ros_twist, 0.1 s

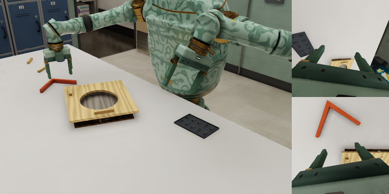R 534 -329 854, 0 1 -100, -99 17 0, 88. L 436 327 994, 40 -15 -90, 85 -31 43, 96. Base. Camera 1081 906 1402, -58 -67 -46, -75 66 0

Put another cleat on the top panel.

right_twist: {linear: {x: -0.026, y: -0.208, z: -0.018}, angular: {x: -0.01, y: -0.04, z: 0.48}}
right_gripper: {position: 0.094}
left_twist: {linear: {x: 0.000, y: 0.000, z: 0.000}, angular: {x: 0.00, y: 0.00, z: 0.00}}
left_gripper: {position: 0.096}
cmd_vel: {linear: {x: 0.000, y: 0.000}, angular: {z: 0.00}}
